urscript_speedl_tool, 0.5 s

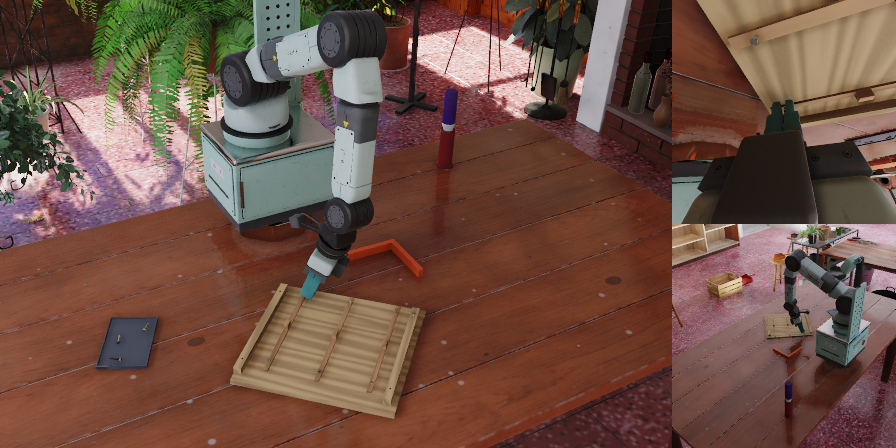R -40 1035 1373, -35 93 12, -33 0 -94, 6. Camera 1068, 1 54 84, 100 -2 0

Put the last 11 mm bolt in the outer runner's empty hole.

speedl(in_tool([0.002, 0.000, 0.006, 0.00, 0.00, 0.00]), a=5)
rq_move(255)
